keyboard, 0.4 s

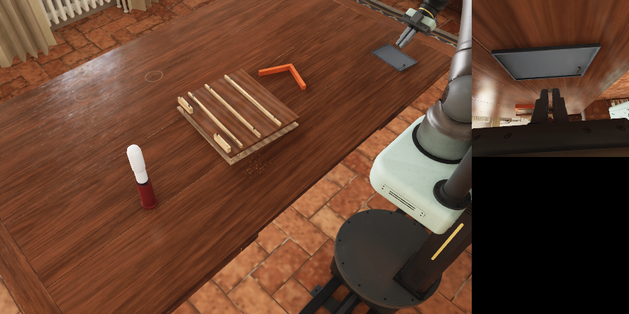R 621 900 1293, -59 68 -43, 59 0 -80, 6. Base. Camera 963, 0 77 63, 100 0 0

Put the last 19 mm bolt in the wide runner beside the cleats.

> a56 r32 s43 i4 l6 x6
